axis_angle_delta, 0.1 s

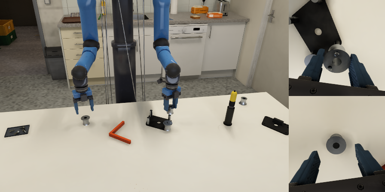R 380 -267 93, 0 0 -100, -26 97 0, 72. L 437 206 101, 1 0 -100, -40 92 -1, 49. Base. Camera 1517 -119 802, -86 14 -49, 16 99 1

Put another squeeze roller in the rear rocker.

right position: -0.1 0.0 -0.1; gripper: 6.0
left position: 0.0 0.0 0.1; gripper: 3.9
base: 0.0 0.0 0.0
